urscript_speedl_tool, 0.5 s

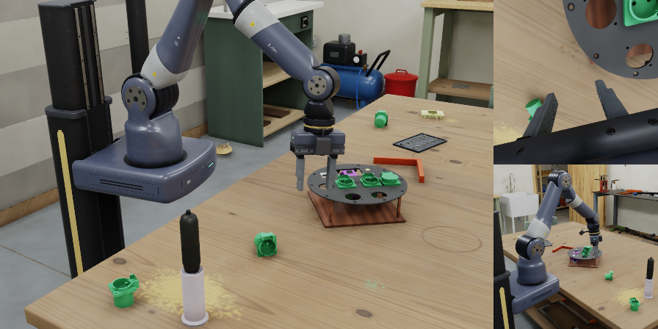R 139 542 1212, -6 99 -13, 98 8 18, 56. Base. Camera 652, -1 38 93, 100 2 0

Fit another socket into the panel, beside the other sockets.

speedl(in_tool([-0.119, -0.146, 0.032, -0.04, 1.15, -0.15]), a=5)
rq_move(125)
set_base([0.000, 0.000, 0.000])
